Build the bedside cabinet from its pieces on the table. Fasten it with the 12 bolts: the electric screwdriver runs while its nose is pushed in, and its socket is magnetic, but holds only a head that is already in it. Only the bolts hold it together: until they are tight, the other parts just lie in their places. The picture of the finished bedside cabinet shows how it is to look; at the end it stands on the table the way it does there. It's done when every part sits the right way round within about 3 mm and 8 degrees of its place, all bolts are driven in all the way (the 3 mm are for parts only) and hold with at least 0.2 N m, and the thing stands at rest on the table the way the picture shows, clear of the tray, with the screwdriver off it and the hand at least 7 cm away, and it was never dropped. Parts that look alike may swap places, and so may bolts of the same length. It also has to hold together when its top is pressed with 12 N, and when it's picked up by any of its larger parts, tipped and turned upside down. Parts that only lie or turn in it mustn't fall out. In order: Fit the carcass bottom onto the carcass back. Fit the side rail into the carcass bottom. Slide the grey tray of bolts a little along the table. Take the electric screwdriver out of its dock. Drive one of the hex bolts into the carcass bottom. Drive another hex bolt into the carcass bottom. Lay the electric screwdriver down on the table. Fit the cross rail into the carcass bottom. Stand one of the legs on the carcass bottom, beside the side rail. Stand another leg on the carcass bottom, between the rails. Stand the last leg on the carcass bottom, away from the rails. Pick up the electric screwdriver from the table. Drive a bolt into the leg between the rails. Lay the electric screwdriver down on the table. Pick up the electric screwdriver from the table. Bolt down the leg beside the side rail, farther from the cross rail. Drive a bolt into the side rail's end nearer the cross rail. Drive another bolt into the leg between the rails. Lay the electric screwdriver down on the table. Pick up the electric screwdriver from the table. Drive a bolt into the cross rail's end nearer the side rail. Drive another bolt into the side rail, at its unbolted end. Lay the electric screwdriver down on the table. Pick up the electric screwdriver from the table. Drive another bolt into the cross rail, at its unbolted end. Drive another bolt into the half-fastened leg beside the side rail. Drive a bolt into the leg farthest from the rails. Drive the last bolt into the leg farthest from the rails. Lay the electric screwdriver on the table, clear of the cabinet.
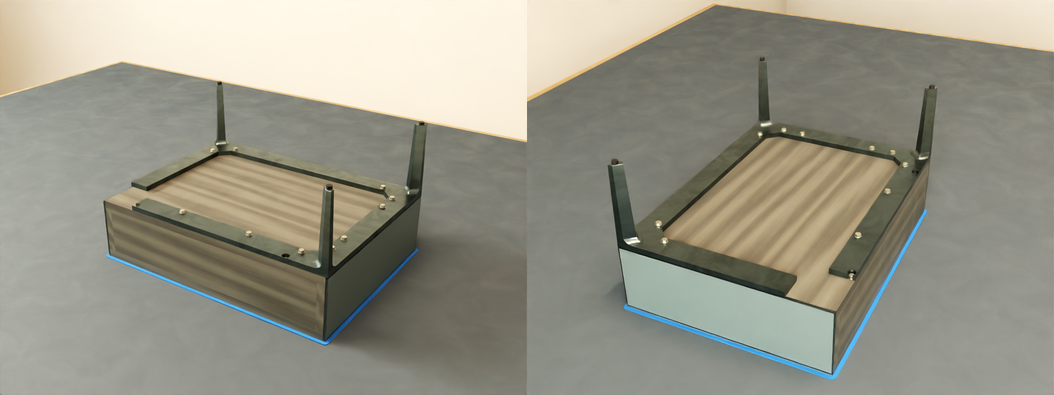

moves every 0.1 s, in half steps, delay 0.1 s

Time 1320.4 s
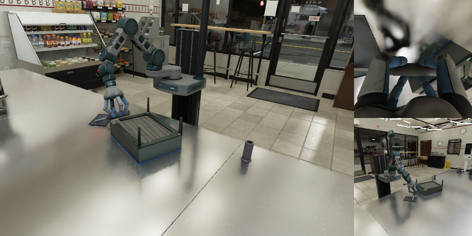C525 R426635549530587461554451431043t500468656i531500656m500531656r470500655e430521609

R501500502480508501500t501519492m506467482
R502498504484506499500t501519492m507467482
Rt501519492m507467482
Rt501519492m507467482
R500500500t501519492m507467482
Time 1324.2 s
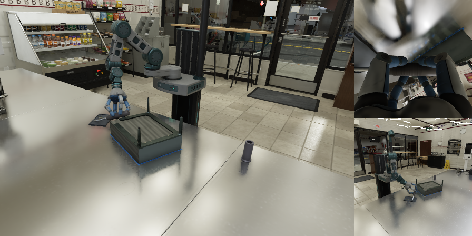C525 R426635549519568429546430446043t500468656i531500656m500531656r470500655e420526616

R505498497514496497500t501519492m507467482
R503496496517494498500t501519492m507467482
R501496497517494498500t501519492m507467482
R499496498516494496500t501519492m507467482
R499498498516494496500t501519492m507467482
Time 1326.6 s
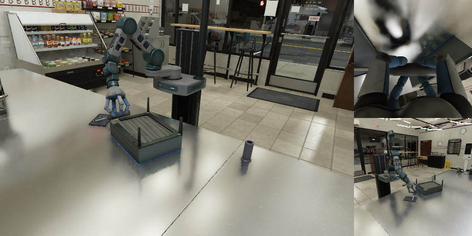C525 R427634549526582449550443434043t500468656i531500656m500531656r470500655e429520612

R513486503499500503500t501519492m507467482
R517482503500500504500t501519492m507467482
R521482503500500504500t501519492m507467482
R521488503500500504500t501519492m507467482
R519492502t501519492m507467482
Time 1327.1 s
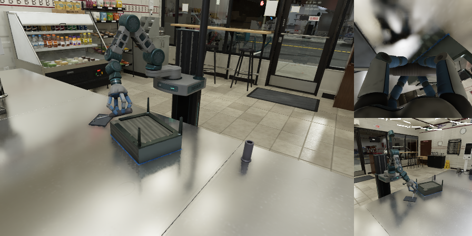C525 R431631549524583449551445434043t500468656i531500656m500531656r470500655e435516613

R514494502501500502500t501519492m507467482
R508496503501500502500t501519492m507467482
Rt501519492m507467482
Rt501519492m507467482
R500498500t501519492m507467482
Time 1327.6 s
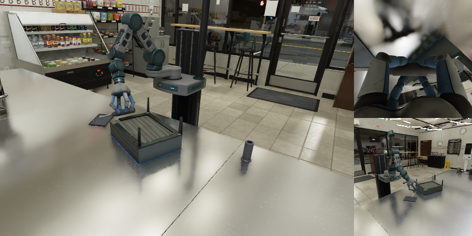C525 R434630550523583449552445434043t500468656i531500656m500531656r470500655e437515613

Rt501519492m507467482
Rt501519492m507467482
Rt501519492m507467482
Rt501519492m507467482
Rt501519492m507467482
Rt501519492m507467482
Rt501519492m507467482
Rt501519492m507467482
Rt501519492m507467482
Rt501519492m507467482
Rt501519492m507467482
R500498500501500502500t501519492m507467482r529501485
Rt501519492m507467482
R500498500504498500500t501519492m507467482
R500498500511496499500t501519492m507467483
R499496498518494500500t501519492m507467483
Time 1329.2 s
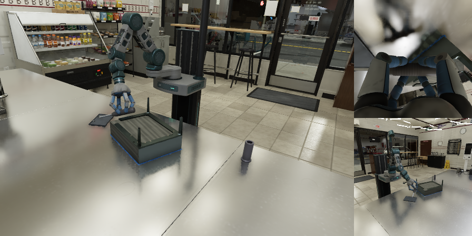C525 R434630550523584451552447433043t500468656i531500656m500531656r470500655e437515613

R500496496524492499500t501519492m507467483
R500498496530490498500t501519492m507467482
R498498496532488497500t501519492m507467482
R500496496533488499500t501519492m507467482
R500498496531490500500t501519492m507467482
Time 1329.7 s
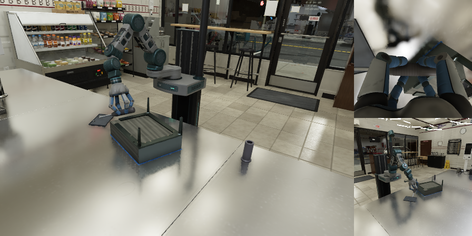C525 R433630549528593476557464426043t500468656i531500656m500531656r470500655e440518605

R500498496526492498500t501519492m507467482
R498498496520494499500t501519492m507467482
R499498498513496500500t501519492m507467482
R503498501506498499500t501519492m507467482
R501498502502498499500t501519492m507467482
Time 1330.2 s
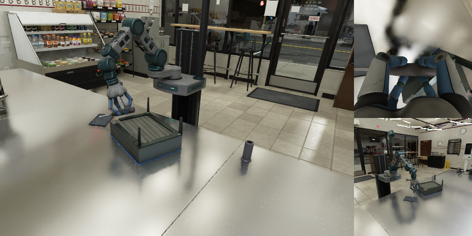C525 R433630549530595497561478424043t500468656i531500656m500531656r470500655e441522599

Rt501519492m507467482
R500498500t501519492m507467482
Rt501519492m507467482
Rt501519492m507467482
Rt501519492m507467482
Rt501519492m507467482
Rt501519492m508467482
Rt501519492m508467482
Rt501519492m508467482
Rt501519492m508467482
Rt501519492m508467483
Rt501519492m508467483
Rt501519492m508467482
Rt501519492m508467482
Rt501519492m508467482
Rt501519492m508467482
Rt501519492m508467482
Rt501519492m508467482
Rt501519492m508467482
Rt501519492m508467483
Rt501519492m508467483
Rt501519492m508467482
Rt501519492m508467482
Rt501519492m508467482
Rt501519492m508467483
Rt501519492m508467483
Rt501519492m508467482
R497498499501504502500t501519492m508467482
R493498499504508503500t501519492m508467482
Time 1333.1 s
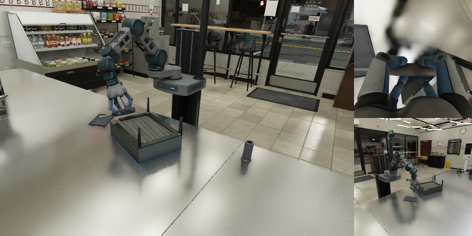C525 R434630549531595497562478425043t500468656i531500656m500531656r470500655e440522599

R481500498504518504500t501519492m508467483
R470502497505528506500t501519492m508467483
R461502497508538507500t501519492m508467482
R453504496510546511500t501519492m508467482
R447506497510554511500t501519492m508467482
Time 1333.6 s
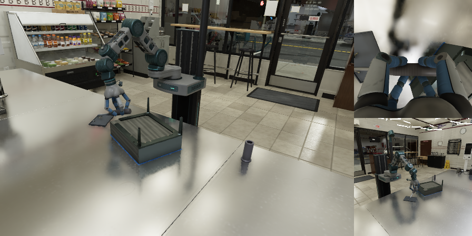C525 R426630549525597496542485410043t500468656i531500656m500531656r470500655e440523598

R444506499508556512500t501519492m508467483
R442504500508556512500t501519492m508467483
R441500498506558513500t501519492m508467482
R443498497504558512500t501519492m508467482
R443498497503558510500t501519492m508467482
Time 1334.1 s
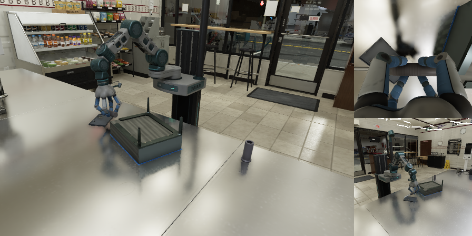C525 R412632548514599493497494400043t500468656i531500656m500531656r470500655e438524598

R444498499503556510500t501519492m508467483
R444498499501556511500t501519492m508467483
R443496502498558510500t501519492m508467482
R441496503497558508500t501519492m508467482r528501485
R443498502496558509500t501519492m508467482
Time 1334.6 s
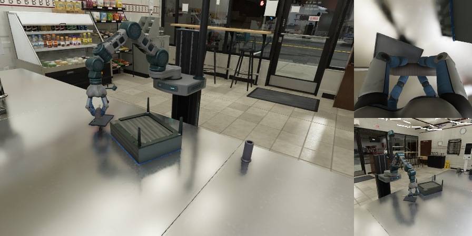C525 R396632548500600491446492416043t500468656i531500656m500531656r470500655e436526598

R446498500494558510500t501519492m508467483
R446494500493556508500t501519492m508467483
R445494501493556508500t501519492m508467482
R441494503490558507500t501519492m508467482
R443492502488556508500t501519492m508467482
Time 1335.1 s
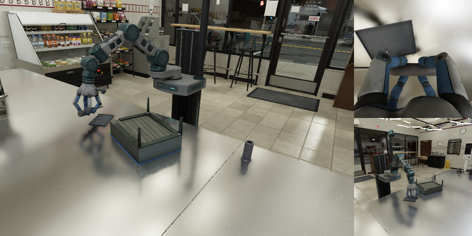C525 R379632548486598488409483461043t500468656i531500656m500531656r470500655e433530598

R444490503487556506500t501519492m508467483
R445490501486556507500t501519492m508467483
R445492503486554507500t501519492m508467482
R450494503485548505500t501519492m508467482
R459498503487540504500t501519492m508467482
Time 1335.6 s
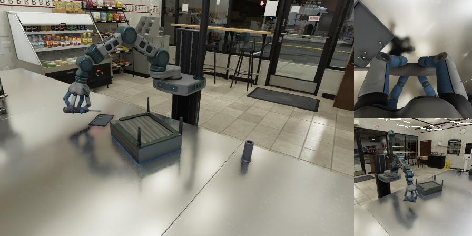C525 R365630549475596487403476509043t500468656i531500656m500531656r470500655e431533598

R470504502491530504500t501519492m508467483
R479504499495518503500t501519492m508467483
R489504501496508502500t501519492m508467482
R495502503t501519492m508467482
Rt501519492m508467482r528501485
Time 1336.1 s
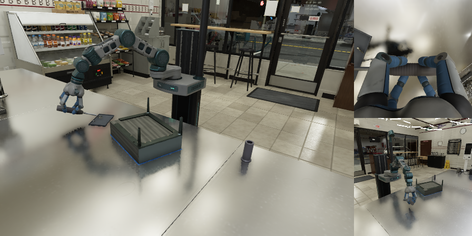C525 R357631549469594486409475534043t500468656i531500656m500531656r470500655e428536597

R502498499500500500500t501519492m508467483r528501485
Rt501519492m508467483r528501485
Rt501519492m508467482r528501485
Rt501519492m508467482r528501485
Rt501519492m508467483r528501485
Rt501519492m508467483r528501485
Rt501519492m508467483r528501485
Rt501519492m508467482r528501485
Rt501519492m508467482r528501485
Rt501519492m508467482r528501485
Rt501519492m508467483r528501485
Rt501519492m508467483r528501485
Rt501519492m508467482r528501485
Rt501519492m508467482r528501485
Rt501519491m508467482
R509498504498500501500t501519492m508467483r528501485
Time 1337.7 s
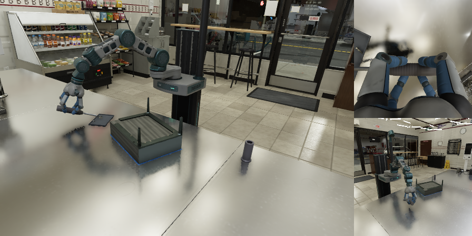C525 R357631549468594486410475534043t500468656i531500656m500531656r470500655e428536597

R528496515496500506500t501519492m508467482r528501485
R534498519496500509500t501519492m508467482r528501485
R521506512t501519492m508467482r528501485
R507514496501496502500t501519492m508467482r528501485
R507510483502486499500t501519492m508467482r528501485
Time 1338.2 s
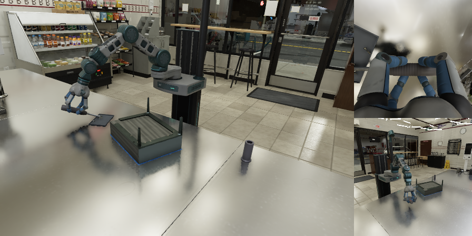C525 R362633551464592483410471534043t500468656i531500656m500531656r470500655e432531598

R517500471500476500500t501519492m508467482r528501485
R518496469500474500500t501519492m508467482r528501485
R518496469500474500500t501519492m508467482r528501485
R520496468500474500500t501519492m508467482r528501485
R521496470498474501500t501519492m508467482r528501485
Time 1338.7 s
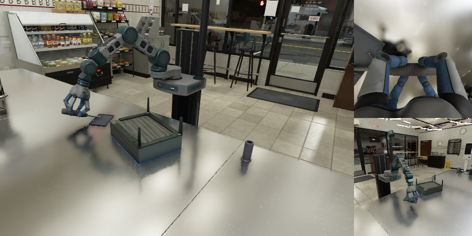C525 R366633544469592477405472514043t500468656i531500656m500531656r470500655e432532597

R522498471498474501500t501519492i465501479m508467482r528501485
R525498474500474500500t501519492i465501479m508467482r528501485
R528496475500474500500t501519492i465501479m508467482r528501485
R527496478497474499500t501519492i465501479m508467482r528501485
R528496480499474498500t501519492i465501479m508467482r528501485
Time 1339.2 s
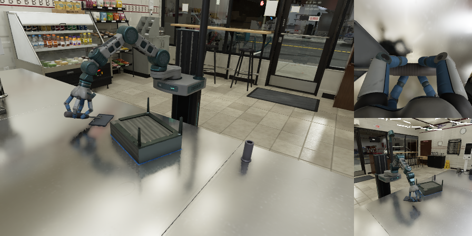C525 R373633536475592470405471491043t500468656i531500656m500531656r470500655e433532597

R528496480500474500500t501519492i465501479m508467482r528501485
R530496480500474500500t501519492i465501479m508467482r528501485
R531496482500474500500t501519492i465501479m508467482r528501485
R532498484500474500500t501519492i465501479m508467482r528501485
R534502483499474498500t501519492i465501479m508467482r528501485
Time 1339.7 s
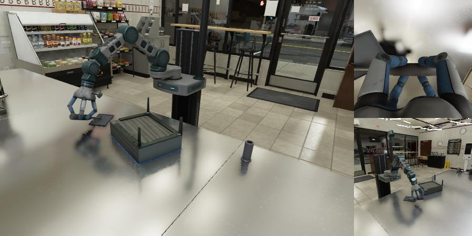C525 R381632530484592464410471466043t500468656i531500656m500531656r470500655e433531596

R535500485499474498500t501519492m508467483r528501485
R532498488500476500500t501519492i465501479m508467482r528501485
R532498488500474500500t501519492i465501479m508467482r528501485
R531500491500476500500t501519492i465501479m508467482r528501485
R527500496500480500500t501519492i465501479m508467482r528501485
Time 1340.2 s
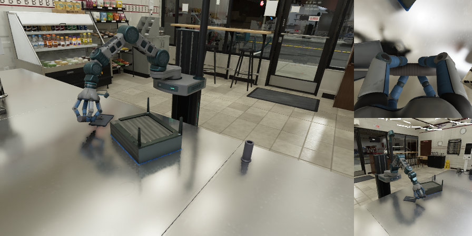C525 R390633526492592461420471448043t500468656i531500656m500531656r470500655e433531596

R521500498499486498500t501519492i465501479m508467482r528501485
R511498499t501519492i465501479m508467482r528501485
R503498501500498500500t501519492i465501479m508467482r528501485
R498494501t501519492i465501479m508467482r528501485
R496492497500500500500t501519492i465501479m508467482r528501485
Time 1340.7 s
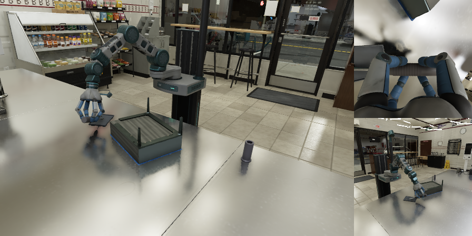C525 R394633526496592461425472441043t500468656i531500656m500531656r470500655e434531596

R496488491502502499500t501519492i465501480m508467483r528501485
R502492481504500500500t501519492i465501480m508467483r528501485
R513504467507500501500t501519492i465501479m508467482r528501485
R517510467509500500500t501519492i465501479m508467482r528501485
R513504480t501519492i465501479m508467482r528501485
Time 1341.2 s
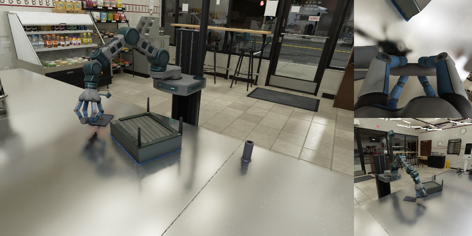C525 R394633521496593465424474440043t500468656i531500656m500531656r470500655e435533593

Rt501519492i465501480m508467483r528501485
Rt501519492i465501480m508467483r528501485
Rt501519492i465501479m508467482r528501485
Rt501519492i465501479m508467482r528501485
Rt501519492i465501479m508467482r528501485
Rt501519492i465501480m508467483r528501485
R499496498t501519492i465501480m508467483r528501485
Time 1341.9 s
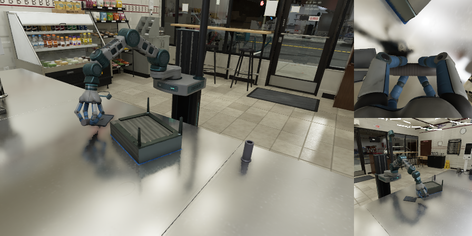C525 R395633520496594466424475440043t500468656i531500656m500531656r470500655e436535591

R498492496t501519492i465501479m508467482r528501485
R498490496t501519492i465501479m508467482r528501485
R500490496t501519492i465501480m508467483r528501485
Rt501519492i465501480m508467483r528501485
Rt501519492i465501480m508467483r528501485
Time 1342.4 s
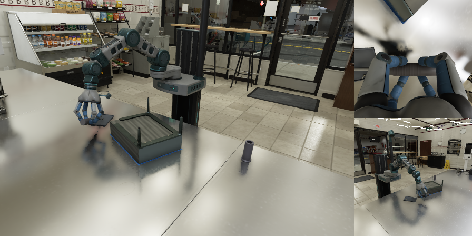C525 R395632519496594466424475440043t500468656i531500656m500531656r470500655e436535591

Rt501519492i465501479m508467482r528501485
Rt501519492i465501479m508467482r528501485
Rt501519492i465501480m508467482r528501485
Rt501519492i465501480m508467482r528501485
Rt501519492i465501480m508467483r528501485
Rt501519492i465501480m508467483r528501485
Rt501519492i465501480m508467482r528501485
Rt501519492i465501480m508467482r528501485
Rt501519492i465501480m508467482r528501485
Rt501519492i465501480m508467482r528501485
Rt501519492i465501480m508467482r528501485
Rt501519492i465501480m508467482r528501485
Rt501519492i465501480m508467482r528501485
Rt501519492i465501480m508467482r528501485
Rt501519492i465501480m508467482r528501485
Rt501519492i465501480m508467482r528501485
R494498505500504500500t501519492i465501480m508467482r528501485
R485502514500512500500t501519492i465501480m508467482r528501485
R475504521500520500500t501519492i465501480m508467482r528501485
R474504524500522500500t501519492i465501480m508467482r528501485
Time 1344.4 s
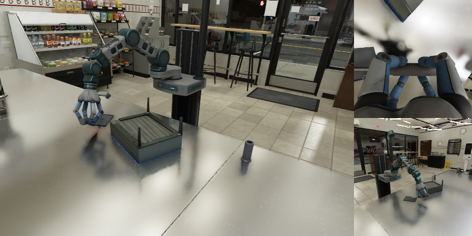C525 R393632520495594466422475443043t500468656i531500656m500531656r470500655e435535591

R480502519500516500500t501519492i465501480m508467482r528501485
R491500509t501519492i465501480m508467482r528501485
Rt501519492i465501480m508467482r528501485
R500498500t501519492i465501480m508467482r528501485
Rt501519492i465501480m508467482r528501485
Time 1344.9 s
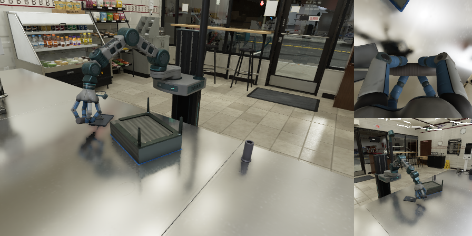C525 R389633523491594467416475452043t500468656i531500656m500531656r470500655e435534592

Rt501519492i465501480m508467482r528501485
Rt501519492i465501480m508467482r528501485
Rt501519492i465501480m508467482r528501485
Rt501519492i465501480m508467482r528501485
Rt501519492i465501480m508467482r528501485
R501502502t501519492i465501480m508467482r528501485
R499512503t501519492i465501480m508467482r528501485
R499514503t501519492i465501480m508467482r528501485
Rt501519492i465501480m508467482r528501485
Rt501519492i465501480m508467482r528501485
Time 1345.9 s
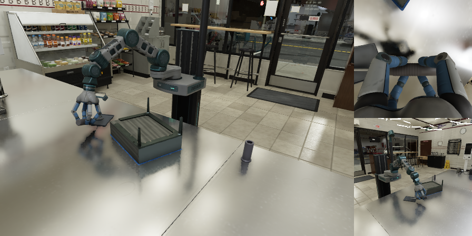C525 R389635524491594467416475452043t500468656i531500656m500531656r470500655e434536592

Rt501519492i465501480m508467482r528501485
Rt501519492i465501480m508467482r528501485
Rt501519492i465501480m508467482r528501485
Rt501519492i465501480m508467482r528501485
Rt501519492i465501480m508467482r528501485
Rt501518492i465501480m508467482r528501485
Rt501518492i465501480m508467482r528501485
Rt501519492i465501480m508467482r528501485
Rt501518492i465501480m508467482r528501485
Rt501518492i465501480m508467482r528501485
Rt501518492i465501480m508467482r528501485
Rt501518492i465501480m508467482r528501485
Rt501518492i465501480m508467482r528501485
Rt501518492i465501480m508467482r528501485
Rt501518492i465501480m508467482r528501485
Rt501518492i465501480m508467482r528501485
Rt501518492i465501480m508467482r528501485
Rt501518492i465501480m508467482r528501485
Rt501518492i465501480m508467482r528501485
R502498499t501518492i465501480m508467482r528501485
R504496500t501518493i465501480m508467482r528501485
R505496502t501518493i465501480m508467482r528501485
R503496505t501518492i465501480m508467482r528501485
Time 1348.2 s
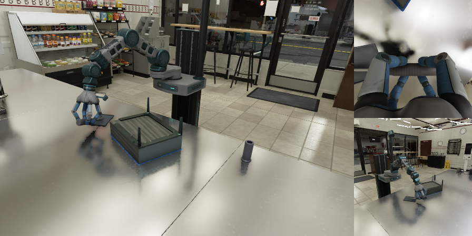C525 R389635524491594467416475452043t500468655i531500656m500531656r470500655e434535592

R501498506t501518492i465501480m508467482r528501485
R501500506t501518492i465501480m508467482r528501485
R505500506500498500500t501518492i465501480m508467482r528501485
R511498504498494501500t501518493i465501480m508467482r528501485
R517496503498490501500t501518493i465501480m508467482r528501485
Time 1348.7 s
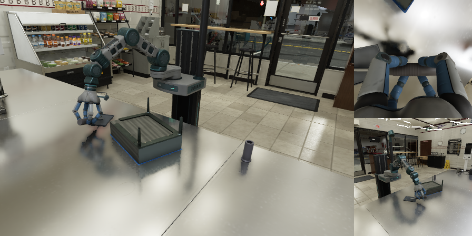C525 R391635525491594467417475451043t500468655i531500656m500531656r470500655e435533593

R522498505500486500500t501518493i465501480m508467482r528501485
R523498506500484500500t501518492i465501480m508467482r528501485e508494503
R521500507499484498500t501518492i465501480m508467482r528501485
R516498505499488498500t501518492i465501480m508467482r528501485
Rt501518493i465501480m508467482r528501485
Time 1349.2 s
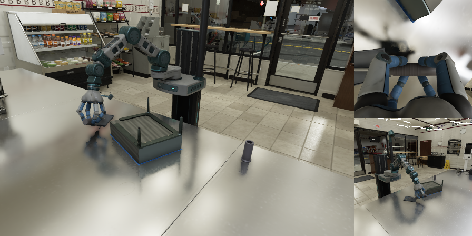C525 R397635526496594466424475440043t500468655i531500656m500531656r470500655e436532594

Rt501518493i465501480m508467482r528501485
Rt501518493i465501480m508467482r528501485
Rt501518492i465501480m508467482r528501485
Rt501518492i465501480m508467482r528501485
Rt501518492i465501480m508467482r528501485
Rt501518493i465501480m508467482r528501485
Rt501518493i465501480m508467482r528501485
Rt501518493i465501480m508467482r528501485
Rt501518492i465501480m508467482r528501485
Rt501518492i465501480m508467482r528501485
Rt501518493i465501480m508467482r528501485
R504500503500498500500t501518493i465501480m508467482r528501485
R508500507501496502500t501518493i465501480m508467482r528501485
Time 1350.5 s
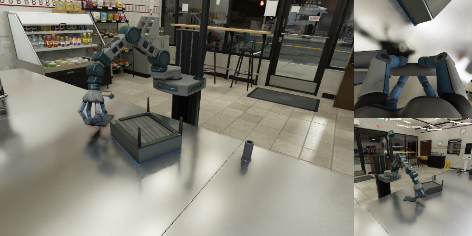C525 R397635526497594466424475439043t500468656i531500656m500531656r470500655e436532594

R512500510501494502500t501518493i465501480m508467482r528501485
R512500510500494500500t501518493i465501480m508467482r528501485
R510500511500496500500t501518492i465501480m508467482r528501485
R510500511500496500500t501518492i465501480m508467482r528501485
R508500507500496500500t501518493i465501480m508467482r528502485
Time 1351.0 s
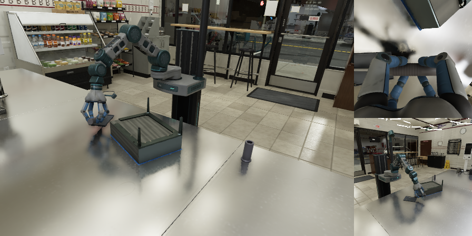C525 R400635529498594467427476436043t500468655i531500656m500531656r470500655e437530594

Rt501518493i465501480m508467482r528502485
R501498502t501518493i465501480m508467482r528502485
Rt501518493i465501480m508467482r528502485
Rt501518493i465501480m508467482r528502485
Rt501518493i465501480m508467482r528502485
Rt501518493i465501480m508467482r528502485
Rt501518493i465501480m508467482r528502485
Rt501518493i465501480m508467482r528502485
Rt501518493i465501480m508467482r528502485
Rt501518493i465501480m508467482r528502485
Rt501518493i465501480m508467482r528502485
Rt501518493i465501480m508467482r528502485
R499498503t501518493i465501480m508467482r528502485
R497498508499502498500t501518493i465501480m508467482r528502485
